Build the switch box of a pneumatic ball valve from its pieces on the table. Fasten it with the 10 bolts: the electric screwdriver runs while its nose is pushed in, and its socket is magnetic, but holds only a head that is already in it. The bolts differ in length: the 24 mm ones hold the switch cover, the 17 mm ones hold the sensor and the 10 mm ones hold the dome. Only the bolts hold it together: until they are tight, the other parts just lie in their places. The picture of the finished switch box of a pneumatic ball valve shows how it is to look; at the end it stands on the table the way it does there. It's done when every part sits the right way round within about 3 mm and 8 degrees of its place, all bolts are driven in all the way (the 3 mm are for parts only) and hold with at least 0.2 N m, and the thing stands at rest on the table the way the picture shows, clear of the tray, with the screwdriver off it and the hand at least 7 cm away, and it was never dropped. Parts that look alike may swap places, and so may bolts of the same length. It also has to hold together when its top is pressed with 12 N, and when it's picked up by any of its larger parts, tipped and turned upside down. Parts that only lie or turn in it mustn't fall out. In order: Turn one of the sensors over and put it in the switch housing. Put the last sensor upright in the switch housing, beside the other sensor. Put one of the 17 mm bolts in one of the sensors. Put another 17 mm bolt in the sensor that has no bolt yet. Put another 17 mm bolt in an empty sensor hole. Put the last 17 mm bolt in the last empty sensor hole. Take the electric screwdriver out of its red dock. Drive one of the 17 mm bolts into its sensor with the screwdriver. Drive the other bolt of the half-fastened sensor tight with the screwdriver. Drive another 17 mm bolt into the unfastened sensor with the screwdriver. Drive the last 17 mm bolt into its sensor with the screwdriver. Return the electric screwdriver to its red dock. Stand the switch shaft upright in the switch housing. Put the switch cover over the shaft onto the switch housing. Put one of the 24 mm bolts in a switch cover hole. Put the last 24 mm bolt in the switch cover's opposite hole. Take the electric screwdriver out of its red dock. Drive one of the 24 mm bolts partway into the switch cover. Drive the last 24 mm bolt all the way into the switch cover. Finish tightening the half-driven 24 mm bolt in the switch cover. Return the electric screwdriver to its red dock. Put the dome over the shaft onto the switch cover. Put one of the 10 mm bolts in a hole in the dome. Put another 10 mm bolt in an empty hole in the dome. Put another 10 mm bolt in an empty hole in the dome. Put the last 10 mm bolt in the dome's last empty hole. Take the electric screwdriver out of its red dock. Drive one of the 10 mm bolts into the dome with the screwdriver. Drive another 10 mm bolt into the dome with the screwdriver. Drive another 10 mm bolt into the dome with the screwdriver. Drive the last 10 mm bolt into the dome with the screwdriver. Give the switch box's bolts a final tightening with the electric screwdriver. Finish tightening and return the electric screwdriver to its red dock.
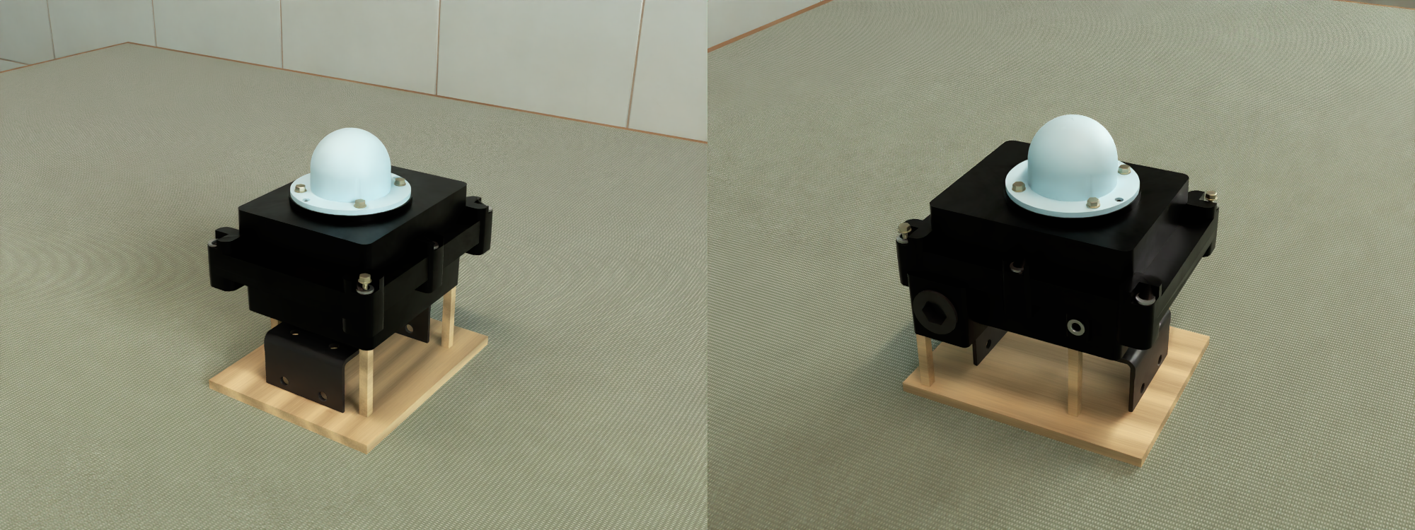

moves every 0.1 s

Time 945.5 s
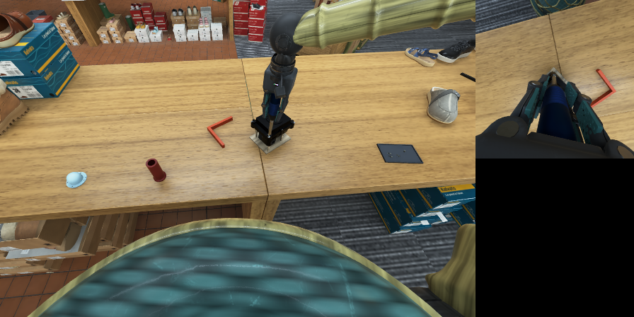C553 R528607382500600502409499541032e627509326

hold
R499505500
hold
hold
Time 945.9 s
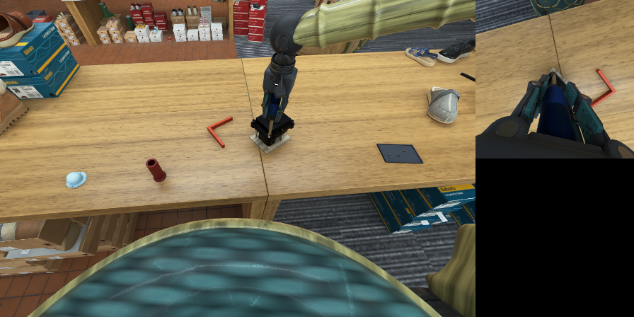C553 R528607382500600502409499541032e627509326

hold
hold
hold
R500505500
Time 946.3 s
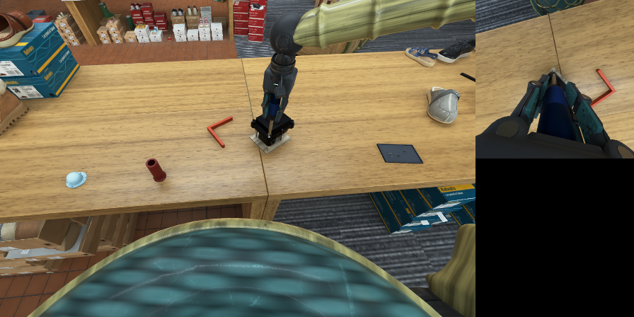C553 R528607382500600502409499541032e627509326

R500504500
R500503500
R498502501
R499502501
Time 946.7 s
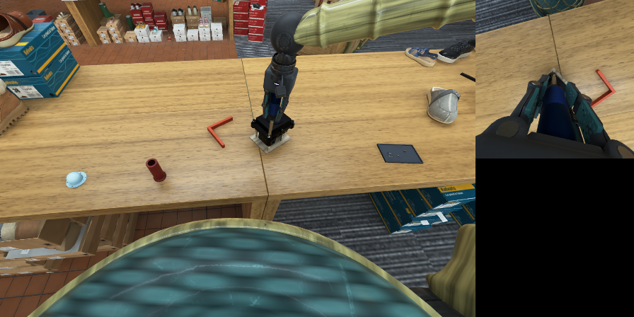C553 R528607382499600501409499541032e628509326

R499503501
R498502500
hold
hold
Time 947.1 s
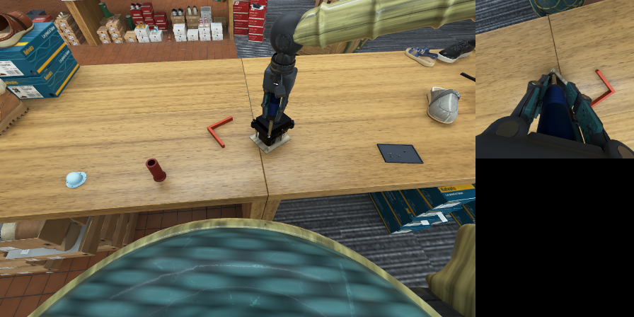C553 R527607382499600501409499541032e627509326

hold
R500502501
hold
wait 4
R500503501
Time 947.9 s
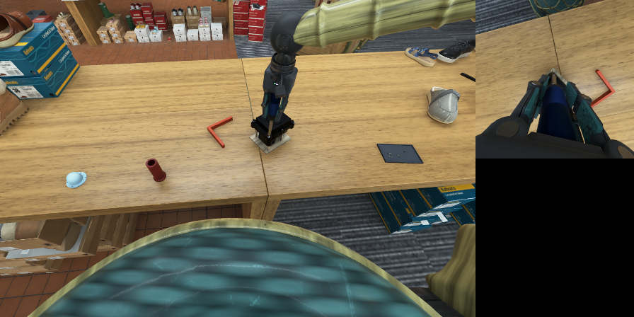C553 R528607382499600501409499541032e627509326

R500504501
R500504501
R500504501
R500505500
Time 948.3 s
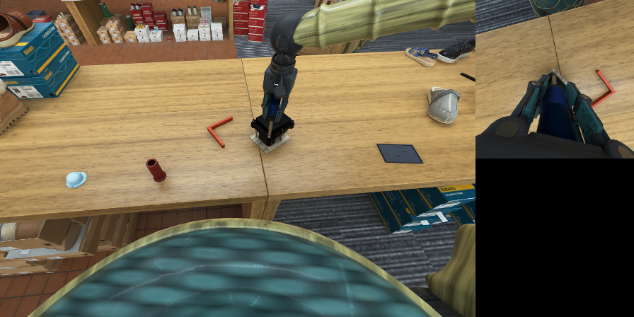C553 R528607382499600501409499541032e627509326

hold
hold
R500504501
R500505501
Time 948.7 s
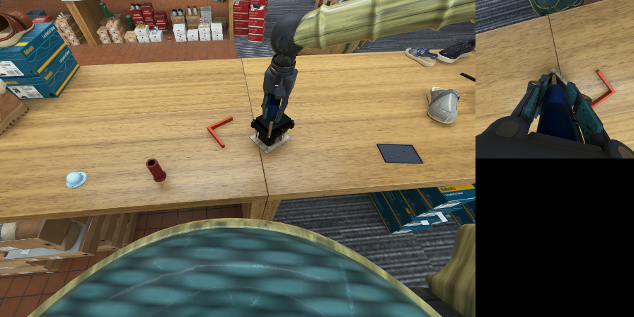C553 R528608382499600501409498541032e627509326

hold
R500505501
R500505502
hold
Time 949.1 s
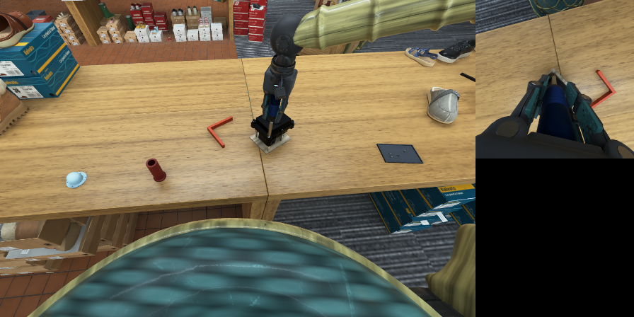C553 R528608382499600501409499541032e627509327

R499505501
hold
R500506501
hold
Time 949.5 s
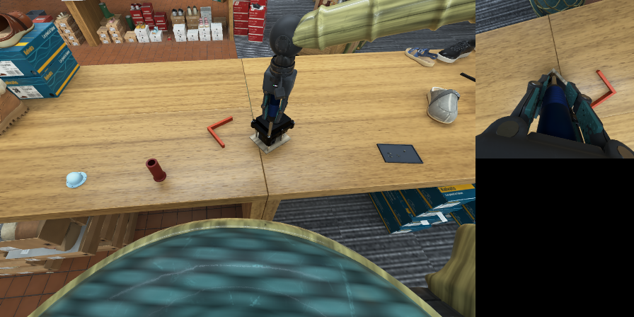C553 R528608382499600501409499541032e627509327

R500505501
R500505501
hold
R500505501
